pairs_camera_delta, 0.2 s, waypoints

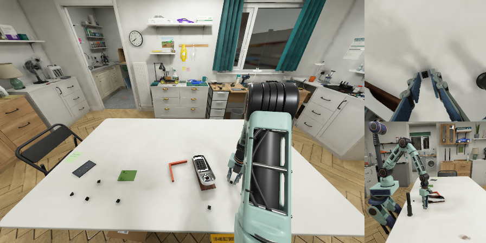R 302 350 731, 0 84 54, 84 29 -45, 25. Base. Head 1 33. Camera 725, 0 -84 -54

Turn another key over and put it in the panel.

position x=-2 y=+5 z=+3 rotation rx=+0.0 ry=+0.2 rz=+0.1 | base forward=+0 left=+0 turn_left=+0.0 | head pan=+0.0 tilt=-0.1
